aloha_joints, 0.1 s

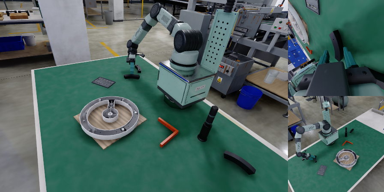R joints 101 72 26 86 -1 63 -55, 128 -416 45, 33 62 -71, -34 -63 -70, 48. Camera 659 572 616, -45 -67 -58, -85 52 6
[1.768, 1.258, 0.453, 1.502, -0.023, 1.104, -0.952, 0.51]

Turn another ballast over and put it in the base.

[1.766, 1.204, 0.445, 1.521, -0.035, 1.080, -0.941, 0.51]
